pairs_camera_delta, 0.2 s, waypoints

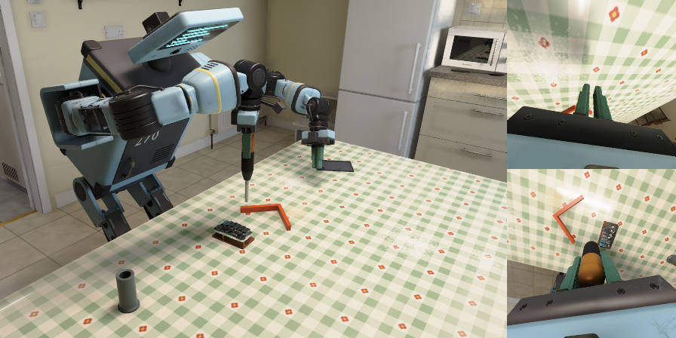R -16 -50 1127, -3 91 41, -10 41 -91, 34. L 227 -14 1461, -5 99 -9, 78 -2 -63, 9. Base. Camera 1429, 3 -91 -41

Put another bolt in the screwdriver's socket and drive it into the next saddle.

R: position x=+1 y=-2 z=-1 rotation rx=-0.3 ry=+0.3 rz=-0.8 grip=-34 | L: position x=+30 y=-3 z=+32 rotation rx=+3.0 ry=-17.1 rz=-1.9 grip=+1 | base forward=+0 left=+0 turn_left=+0.0
